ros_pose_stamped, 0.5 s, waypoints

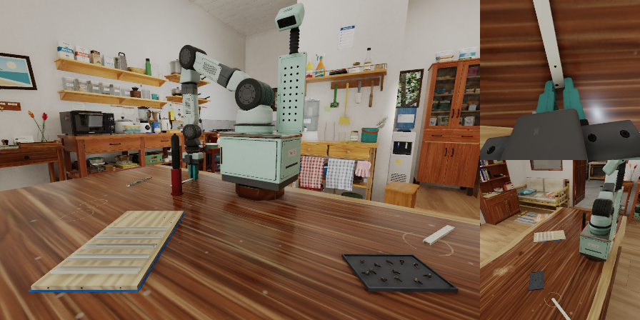R 2 -374 12, 0 0 -100, 14 -99 0, 14. Camera 739 405 270, -82 -55 -16, -56 83 1
pose: {position: {x: 0.0019, y: -0.3735, z: 0.0125}, orientation: {x: -0.998, y: -0.070, z: -0.001, w: 0.002}}
gripper: {position: 0.0140}

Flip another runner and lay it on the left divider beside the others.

pose: {position: {x: 0.0275, y: -0.3821, z: 0.0475}, orientation: {x: -0.994, y: -0.105, z: 0.016, w: -0.001}}
gripper: {position: 0.0114}
